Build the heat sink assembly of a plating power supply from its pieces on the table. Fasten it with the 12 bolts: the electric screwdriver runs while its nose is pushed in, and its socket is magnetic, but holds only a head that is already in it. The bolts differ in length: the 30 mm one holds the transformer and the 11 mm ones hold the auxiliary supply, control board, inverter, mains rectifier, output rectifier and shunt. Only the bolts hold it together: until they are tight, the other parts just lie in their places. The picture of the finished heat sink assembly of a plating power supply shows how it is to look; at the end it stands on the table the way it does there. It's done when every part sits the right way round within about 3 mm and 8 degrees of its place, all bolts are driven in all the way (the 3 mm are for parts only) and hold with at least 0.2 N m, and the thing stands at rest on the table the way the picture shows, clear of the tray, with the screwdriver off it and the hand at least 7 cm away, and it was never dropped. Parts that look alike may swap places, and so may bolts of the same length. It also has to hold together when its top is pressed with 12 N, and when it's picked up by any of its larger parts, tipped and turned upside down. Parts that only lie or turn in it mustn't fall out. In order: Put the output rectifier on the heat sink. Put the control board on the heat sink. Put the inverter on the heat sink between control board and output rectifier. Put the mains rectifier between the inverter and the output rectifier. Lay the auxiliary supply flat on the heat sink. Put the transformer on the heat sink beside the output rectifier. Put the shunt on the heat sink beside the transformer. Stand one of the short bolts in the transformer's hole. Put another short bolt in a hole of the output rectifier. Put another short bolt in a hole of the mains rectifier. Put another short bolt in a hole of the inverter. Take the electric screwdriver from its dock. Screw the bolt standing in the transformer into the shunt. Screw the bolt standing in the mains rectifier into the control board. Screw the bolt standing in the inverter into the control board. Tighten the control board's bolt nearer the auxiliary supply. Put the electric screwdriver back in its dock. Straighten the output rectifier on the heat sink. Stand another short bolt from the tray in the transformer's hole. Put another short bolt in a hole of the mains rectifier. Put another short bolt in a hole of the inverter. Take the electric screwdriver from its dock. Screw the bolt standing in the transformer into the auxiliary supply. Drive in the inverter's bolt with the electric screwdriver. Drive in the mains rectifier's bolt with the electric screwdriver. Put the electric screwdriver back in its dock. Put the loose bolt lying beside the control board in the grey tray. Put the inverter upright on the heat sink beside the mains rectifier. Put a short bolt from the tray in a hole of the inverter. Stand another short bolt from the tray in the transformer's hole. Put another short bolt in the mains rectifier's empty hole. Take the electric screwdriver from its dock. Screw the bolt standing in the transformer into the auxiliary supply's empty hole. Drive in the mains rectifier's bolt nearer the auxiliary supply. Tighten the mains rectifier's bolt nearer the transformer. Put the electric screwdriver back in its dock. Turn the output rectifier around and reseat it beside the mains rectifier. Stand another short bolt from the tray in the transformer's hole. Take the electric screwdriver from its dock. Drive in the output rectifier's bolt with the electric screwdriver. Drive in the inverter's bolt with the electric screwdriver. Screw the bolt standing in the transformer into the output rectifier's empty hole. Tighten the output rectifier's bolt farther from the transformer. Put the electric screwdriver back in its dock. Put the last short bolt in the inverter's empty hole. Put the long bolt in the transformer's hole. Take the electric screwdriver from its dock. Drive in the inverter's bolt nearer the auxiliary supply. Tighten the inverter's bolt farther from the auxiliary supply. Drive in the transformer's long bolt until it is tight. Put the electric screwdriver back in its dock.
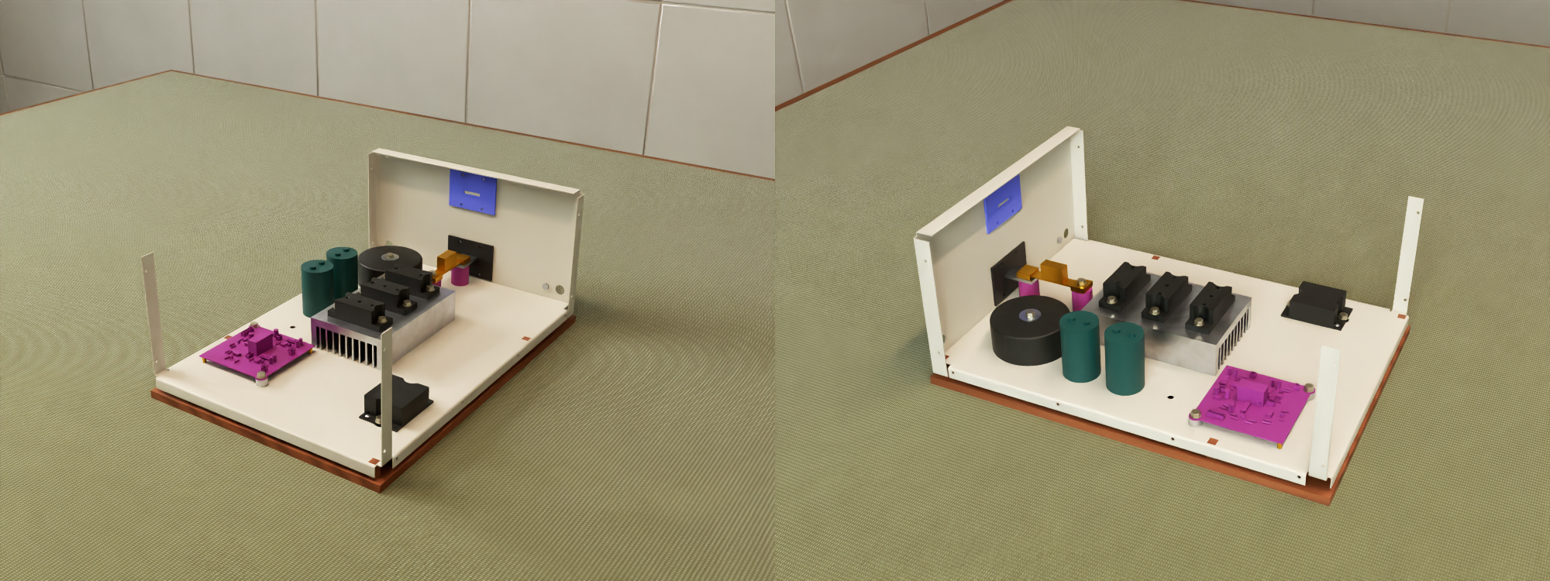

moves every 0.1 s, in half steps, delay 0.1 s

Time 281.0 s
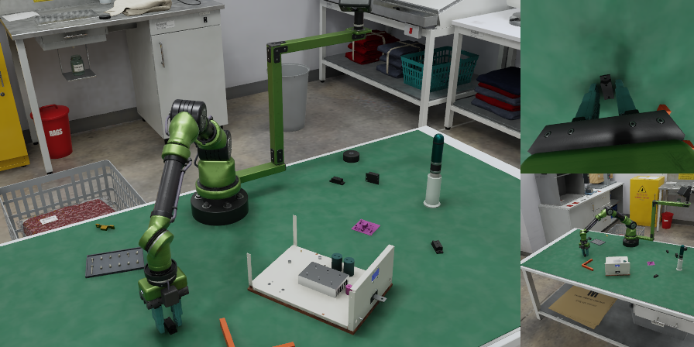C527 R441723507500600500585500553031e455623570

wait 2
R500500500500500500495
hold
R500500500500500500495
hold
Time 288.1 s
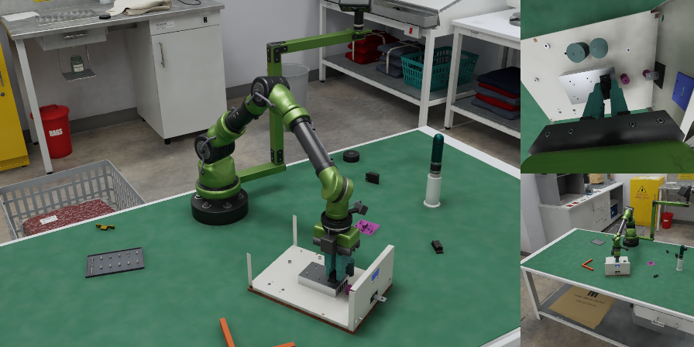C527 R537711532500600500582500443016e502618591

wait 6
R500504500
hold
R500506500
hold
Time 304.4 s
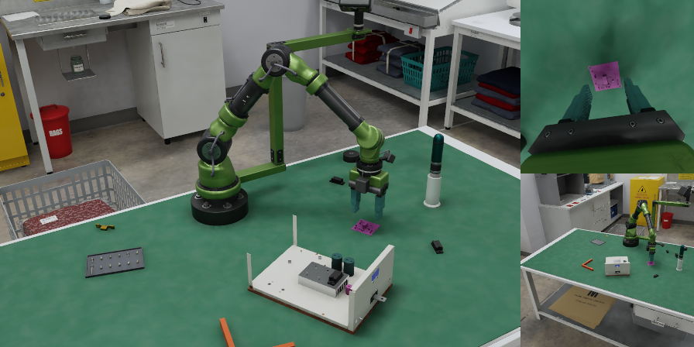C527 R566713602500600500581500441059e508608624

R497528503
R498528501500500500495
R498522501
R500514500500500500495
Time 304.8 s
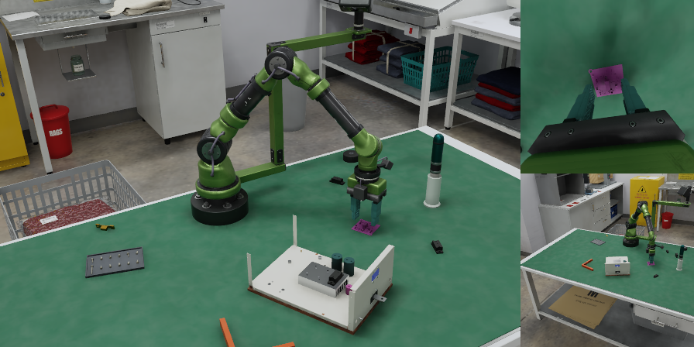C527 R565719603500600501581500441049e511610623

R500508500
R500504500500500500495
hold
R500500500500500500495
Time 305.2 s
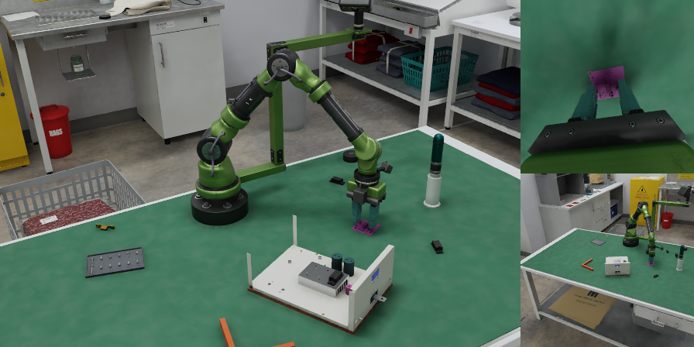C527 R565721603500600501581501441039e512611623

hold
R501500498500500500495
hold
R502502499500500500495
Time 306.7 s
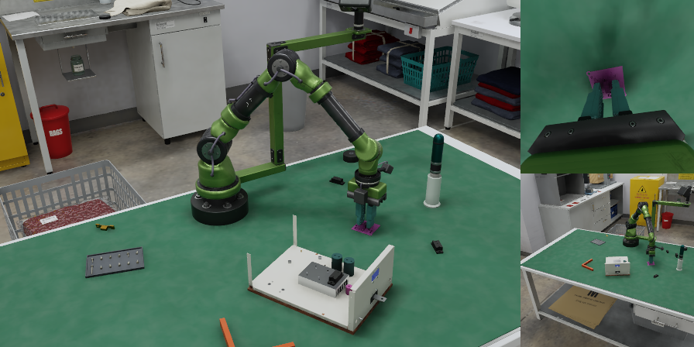C527 R565721603500600501581501441014e512611623

R500500500500500500495
hold
R500500500500500500497
hold
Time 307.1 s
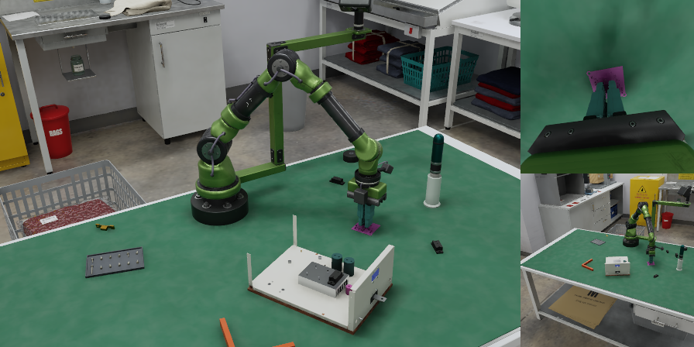C527 R565721603500600501581501441007e512611623

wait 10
R500496500
R501490498500498500500
R496482493500494500500
R489478488500488500500
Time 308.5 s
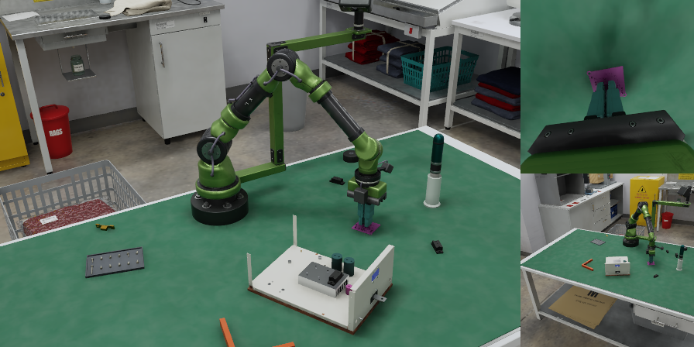C527 R565720603500600501581501442007e511611623

R480482482500480500500
R474486475500472500500
R467490469500466500500
R466490467500464500500
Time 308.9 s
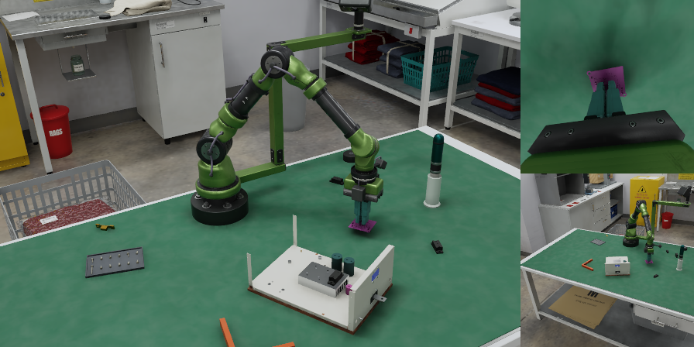C527 R561717599500600501589500453007e507608621

R464492466500464500500
R464492466500466500500
R465494464500466500500
R466494467500464500500
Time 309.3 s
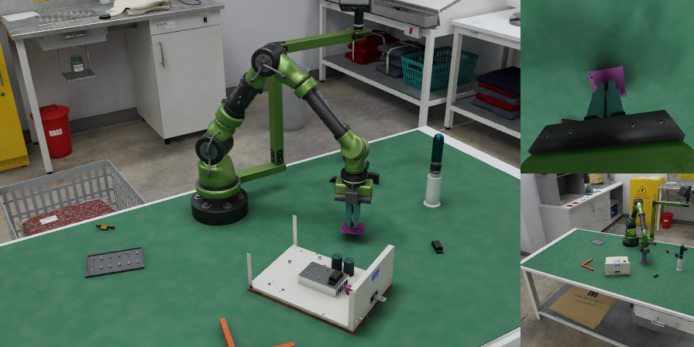C527 R554715592500600500598500478007e502605616

R464494466500464500500
R464492466500464500500
R466492467500464500500
R466494467500464500500
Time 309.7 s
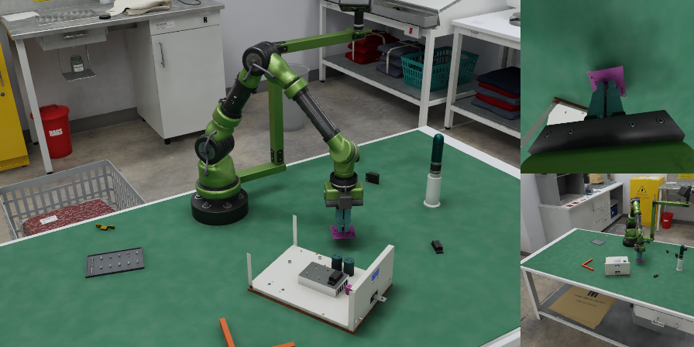C527 R546713584500600500600500505007e497603613

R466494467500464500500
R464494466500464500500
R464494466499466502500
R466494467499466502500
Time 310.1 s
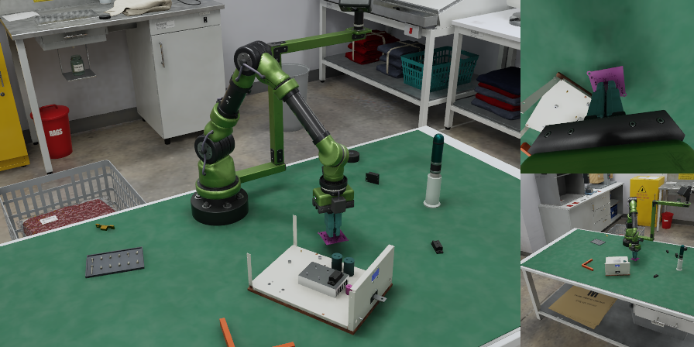C527 R538712577500600500595499531007e492602610

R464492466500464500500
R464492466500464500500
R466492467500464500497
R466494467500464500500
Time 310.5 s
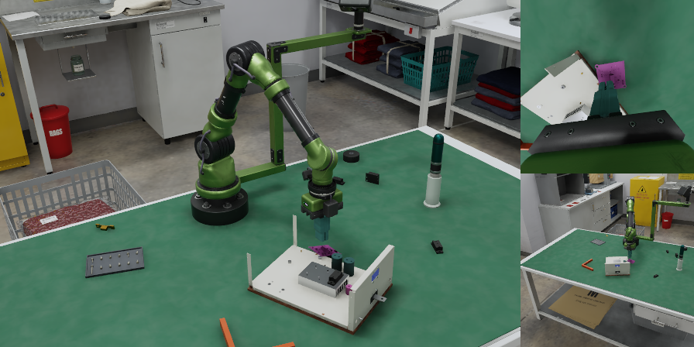C527 R531710570500600500584500555001e487601607

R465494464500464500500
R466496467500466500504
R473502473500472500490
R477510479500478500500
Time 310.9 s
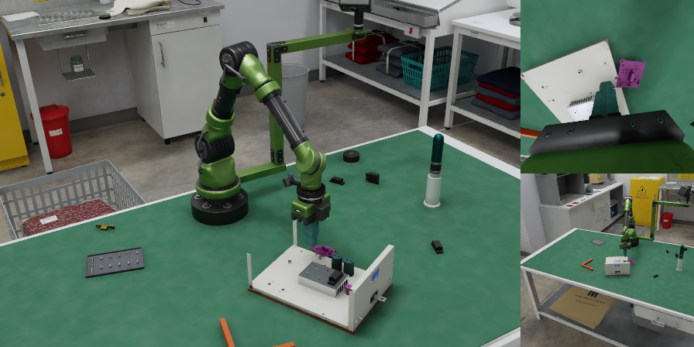C527 R523709562500600500566500575000e483601604

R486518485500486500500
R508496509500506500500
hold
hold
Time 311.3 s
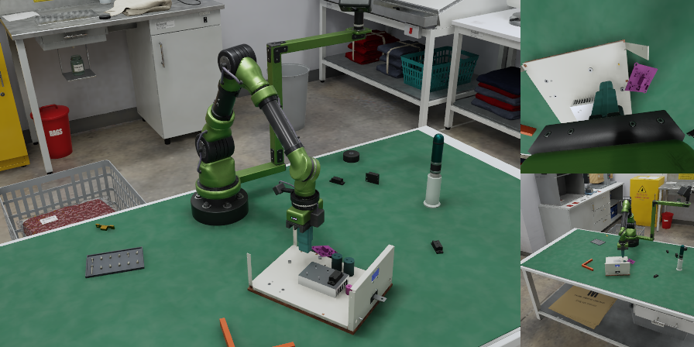C527 R521710560500600501560499580000e483601603

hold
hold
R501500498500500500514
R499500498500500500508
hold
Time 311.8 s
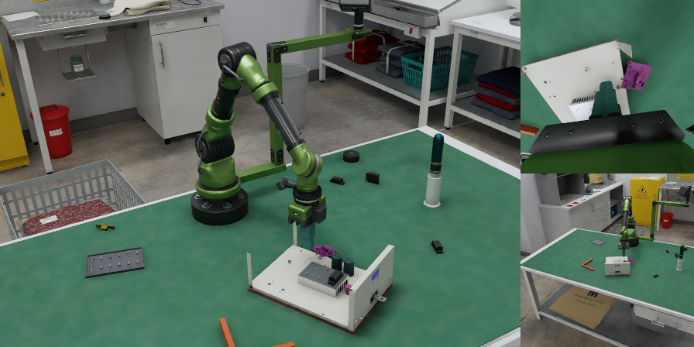C527 R522709561500600500562500579000e483601604

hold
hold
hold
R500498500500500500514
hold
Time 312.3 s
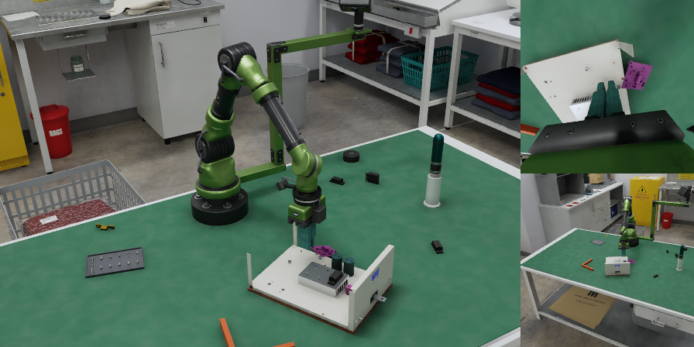C527 R522709561500600500562500579006e483601603

R502498501500500500534
hold
R500498500500500500540
R500498500500500500526
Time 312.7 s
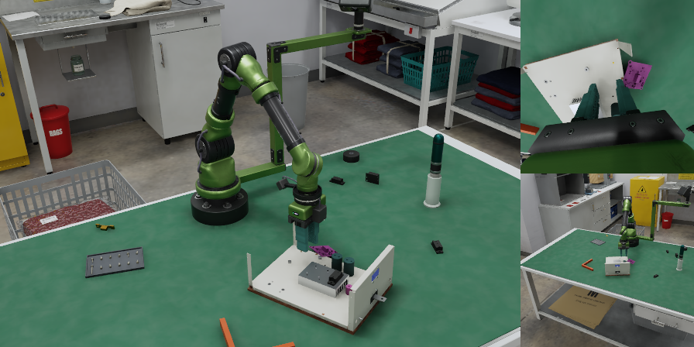C527 R522709561500600500562500579040e483601604

R500496500500500500527
R500496500
R500496500500500500507
hold
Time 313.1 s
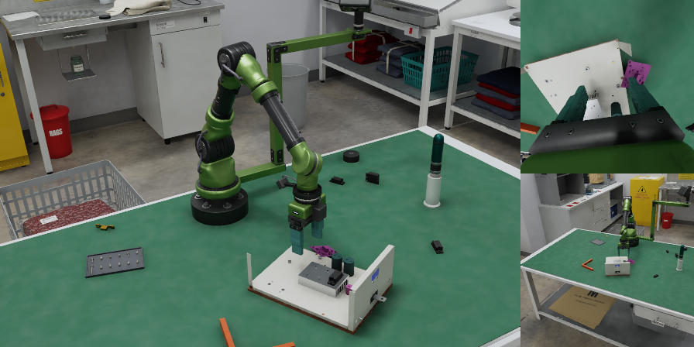C527 R522708561500600500562500579080e483601604

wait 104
R500500500500502500496
R503500503498504501500
R508502507495506503495
R515504513492512506495
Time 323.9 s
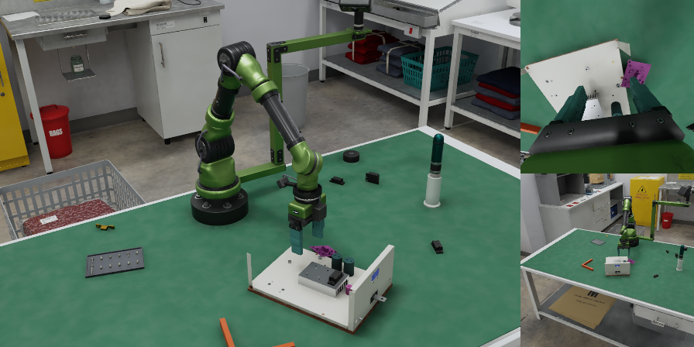C527 R522708561500600500563500578076e483600604

R521508519489520507500
R529510523487524509495
R530510526486526511500
R531510528486526512495
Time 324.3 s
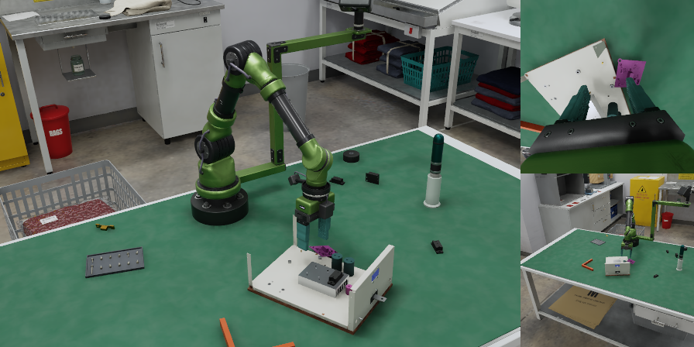C527 R526710565494600493572509569066e487601607

R531510528486526512500
R527508527486524511495
R524508524487522509500
R518506516492516506495
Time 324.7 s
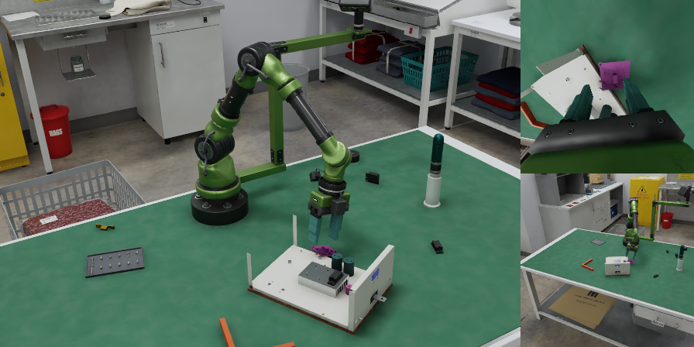C527 R533712571483597485582522553056e495603611

R512504510494510505500
R505500504498504501497
hold
R500500500500500500500
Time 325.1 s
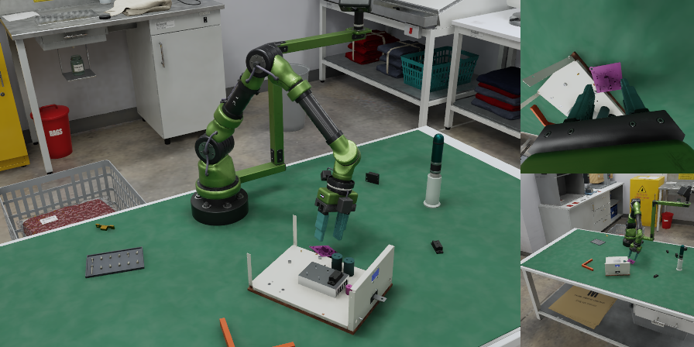C527 R536712573479596482585527544048e499605613

hold
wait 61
R500500500500500500494
R498502499
R498506499
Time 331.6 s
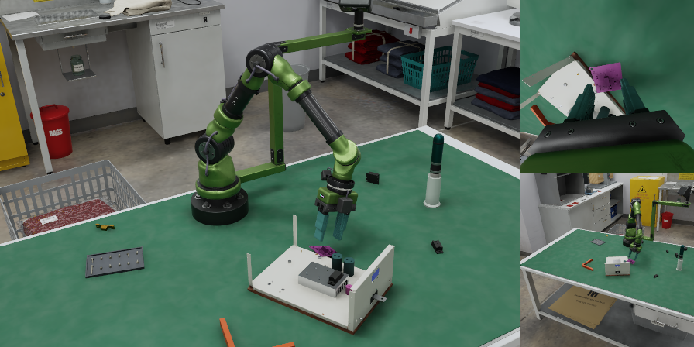C527 R536712573479596482585527544048e499605613

R497512497
R495516496500500500495
R495520496
R497520497500500500495
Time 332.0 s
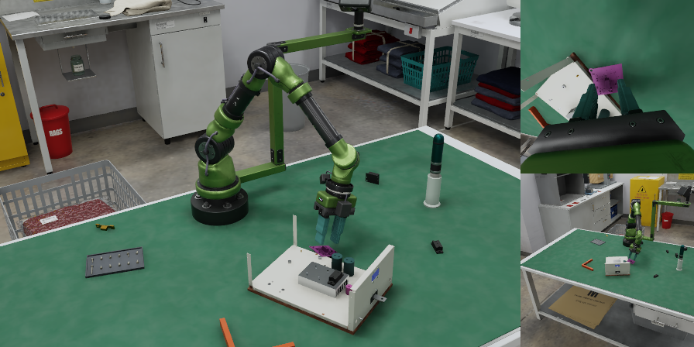C527 R535715573479596482585527544038e500605612

R497516497
R497512497500500500495
R499506498
R501502498500500500495
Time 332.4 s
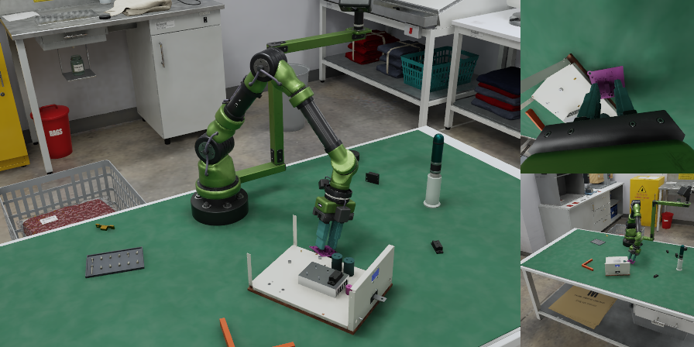C527 R534718572478596482585528544028e502607611

hold
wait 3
R499502502
R498504501
hold
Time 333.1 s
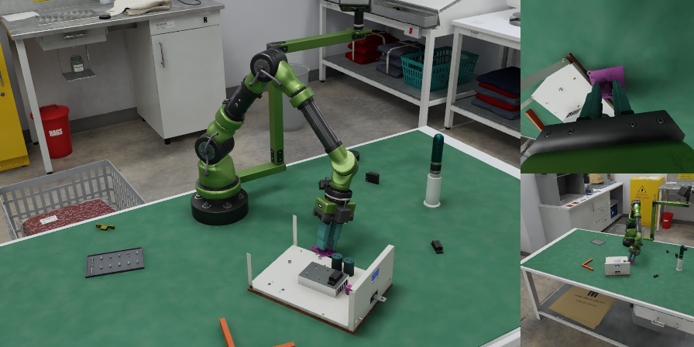C527 R534719572478596482585528544023e502607611

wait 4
R500500500500500500495
hold
R500500500500500500495
hold
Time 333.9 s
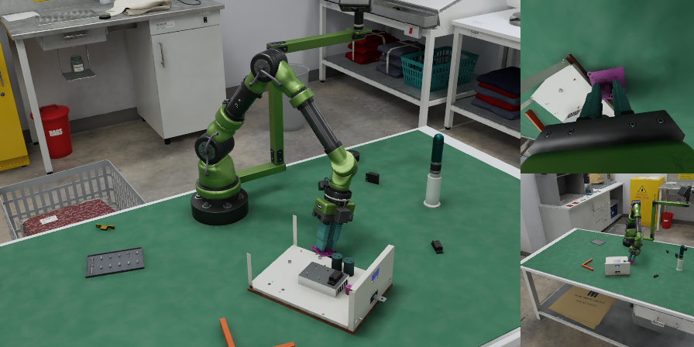C527 R534719572478596482585528544023e502607611

R500500500500500500495
hold
R500500500500500500496
hold
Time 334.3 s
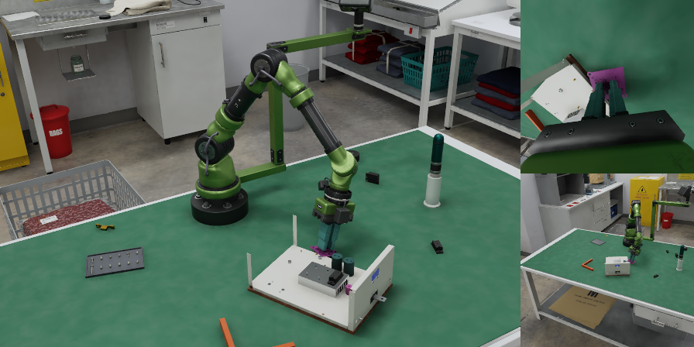C527 R534719572478596482585528544008e502607611

R500500500500500500497
hold
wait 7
R500498500
R502494501
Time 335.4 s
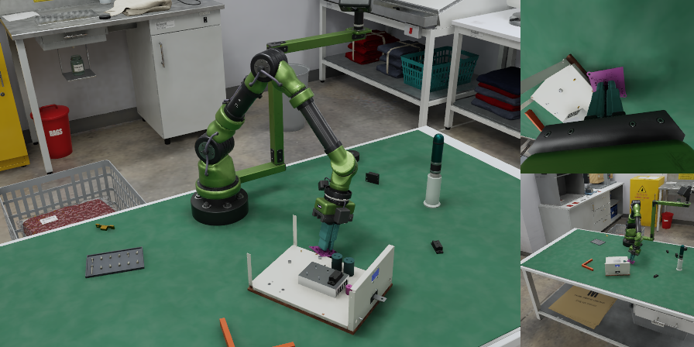C527 R534719572478596482585528544007e502607611

R502486501
R503480503
R502478501502498501500
R495484494502494499500
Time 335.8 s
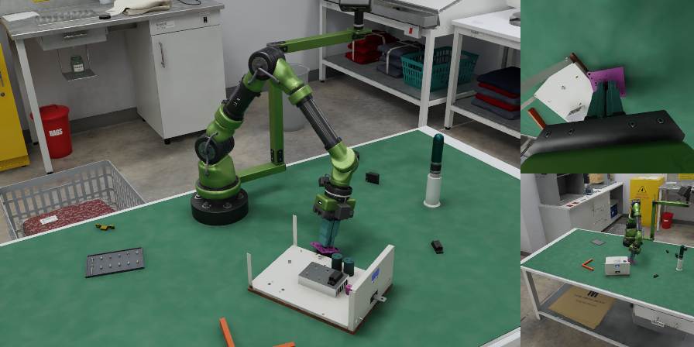C527 R534716572478596482585528544007e501606612

R487488488506488495500
R477488480511480493500
R471488472514474489500
R469488470514470488500
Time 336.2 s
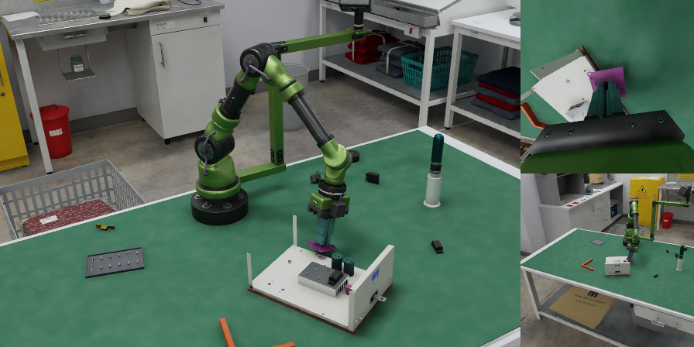C527 R531713569484598485581521555007e496604610

R467488469516468488500
R466486469516468490500
R467490471514470489500
R471498477513474491500
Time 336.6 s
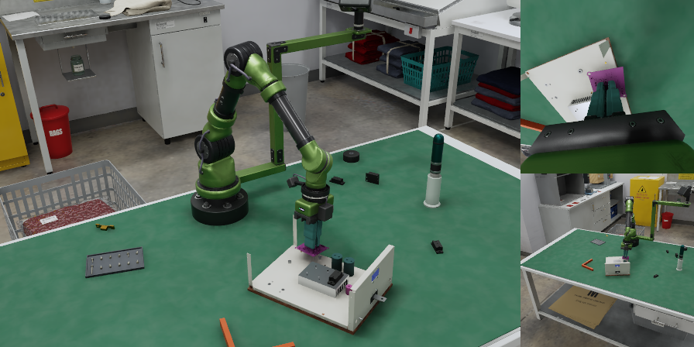C527 R524710562495600494567508574007e487601606

R480508484511480493500
R488518490506488495500
R495522496
R498520499
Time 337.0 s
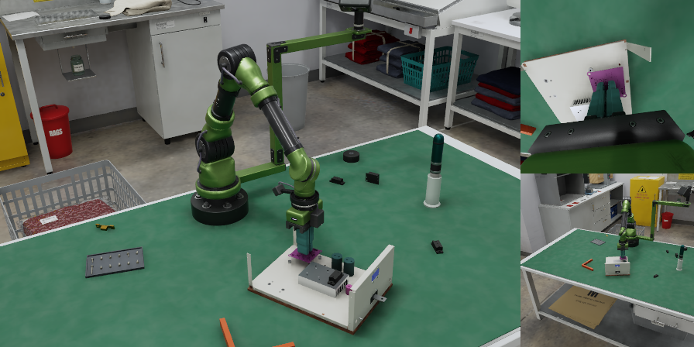C527 R520713559500600500557500582007e483602602

R498512499
R500506500
hold
hold
